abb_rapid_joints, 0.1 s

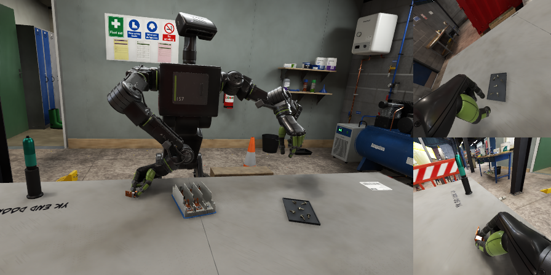R joints 82 11 -133 96 74 -103 -120, 407 -227 14, 56 -45 -70, -63 -78 -1, 0, tips 15 38 124, 16 56 126, 6 44 64, -10 41 57, -22 41 51. L joints 35 63 -31 124 43 -88 57, 455 316 174, 0 -1 -100, -97 -25 0, 11, tips 15 -28 125, 15 -65 126, 6 -44 74, -10 -40 65, -22 -39 59. Torso joints 402. Base. Camera 1237 -176 441, -94 22 -25, 21 98 6
T_ROB_R: MoveAbsJ [82.3,10.7,-133.4,95.5,73.5,-103.0,-120.4], vmax, fine, tool0;
T_ROB_R: g_MoveTo 0.0;
T_ROB_R: Set_thumb [15.1,38.2,124.3];
T_ROB_R: Set_index [16.0,55.9,125.7];
T_ROB_R: Set_middle [6.4,44.3,63.9];
T_ROB_R: Set_ring [-9.8,41.3,57.1];
T_ROB_R: Set_little [-21.5,41.0,51.5];
T_ROB_L: MoveAbsJ [35.4,62.8,-31.1,124.4,43.4,-88.4,56.9], vmax, fine, tool0;
T_ROB_L: g_MoveTo 11.4;
T_ROB_L: Set_thumb [15.4,-28.0,124.6];
T_ROB_L: Set_index [15.0,-65.3,125.5];
T_ROB_L: Set_middle [6.2,-43.6,74.2];
T_ROB_L: Set_ring [-9.5,-40.2,65.5];
T_ROB_L: Set_little [-21.6,-39.2,59.0];
Set_torso [402.0];
Set_base [0.0,0.0,0.0];

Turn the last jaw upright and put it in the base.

T_ROB_R: MoveAbsJ [83.7,11.3,-132.9,97.2,74.2,-103.8,-120.3], vmax, fine, tool0;
T_ROB_R: Set_thumb [15.8,46.8,121.5];
T_ROB_R: Set_index [16.8,48.1,122.3];
T_ROB_R: Set_middle [6.4,45.2,62.7];
T_ROB_R: Set_ring [-10.4,41.8,56.6];
T_ROB_R: Set_little [-21.4,41.5,51.0];
T_ROB_L: Set_thumb [15.4,-27.7,124.7];
T_ROB_L: Set_index [14.9,-65.8,125.5];
T_ROB_L: Set_middle [6.1,-43.7,74.4];
T_ROB_L: Set_ring [-9.5,-40.3,65.5];
T_ROB_L: Set_little [-21.5,-39.2,59.1];
Set_base [0.0,0.2,0.0];
